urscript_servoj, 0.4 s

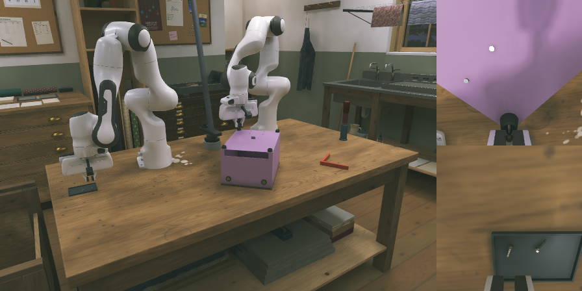R joints -34 14 -28 159 40 10 -96, 171 -701 50, 0 -1 -100, -8 -100 1, 11. L joints 44 -12 16 154 6 37 50, 263 10 196, 0 0 -100, -10 -100 0, 6. Camera 1519 -845 592, -82 48 -32, 51 86 -3
servoj([-0.5919, 0.2459, -0.4908, 2.7830, 0.6924, 0.1794, -1.6719]) # right
rq_move(221) # right
servoj([0.7759, -0.2022, 0.2786, 2.6907, 0.1023, 0.6480, 0.8710]) # left
rq_move(236) # left

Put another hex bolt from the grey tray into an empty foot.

servoj([-0.5932, 0.2457, -0.4893, 2.7832, 0.6942, 0.1786, -1.6733]) # right
servoj([0.7748, -0.1914, 0.2807, 2.6956, 0.0999, 0.6319, 0.8735]) # left
rq_move(255) # left
